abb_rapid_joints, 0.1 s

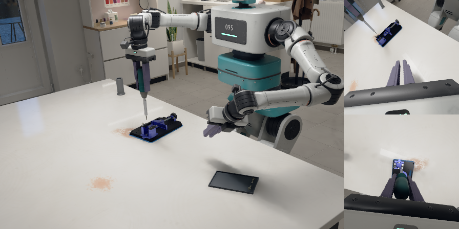R joints 99 18 -90 73 -83 96 41, 531 -82 221, 0 0 -100, 26 -96 0, 35. L joints 34 60 -35 90 -68 80 -101, 449 247 112, 0 -74 -67, -91 27 -30, 11. Torso joints 339. Base. Camera 1173 1240 703, -46 -80 -38, -85 52 -6
T_ROB_R: MoveAbsJ [98.7,18.0,-89.6,73.5,-83.0,95.7,40.7], vmax, fine, tool0;
T_ROB_R: g_MoveTo 35.2;
T_ROB_L: MoveAbsJ [34.3,60.3,-34.7,90.0,-68.0,80.2,-100.6], vmax, fine, tool0;
T_ROB_L: g_MoveTo 10.6;
Set_torso [339.2];
Set_base [0.0,0.0,0.0];

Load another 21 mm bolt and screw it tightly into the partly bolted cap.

T_ROB_R: MoveAbsJ [98.3,18.3,-89.8,73.6,-83.4,95.3,40.4], vmax, fine, tool0;
T_ROB_R: g_MoveTo 25.2;
T_ROB_L: MoveAbsJ [37.9,63.0,-36.7,89.6,-75.8,84.6,-106.3], vmax, fine, tool0;
Set_base [-0.1,0.0,0.0];
